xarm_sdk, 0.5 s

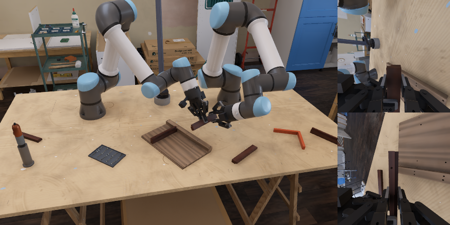R 441 114 908, 52 29 -81, -70 -41 -59, 15. L 436 172 906, -71 -41 -58, 50 29 -82, 28. Camera 1469 -268 1615, -83 18 -53, 20 98 1
right.set_servo_cartesian([440.9, 114.4, 908.3, -143.7, -0.7, -60.2])
right.set_gripper_position(148)
left.set_servo_cartesian([436.4, 172.2, 905.6, -125.1, 0.2, 120.2])
left.set_gripper_position(277)

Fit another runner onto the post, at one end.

right.set_servo_cartesian([440.9, 114.4, 908.4, -143.3, -0.7, -60.1])
right.set_gripper_position(0)
left.set_servo_cartesian([436.3, 172.4, 905.6, -125.1, 0.2, 120.2])
left.set_gripper_position(438)
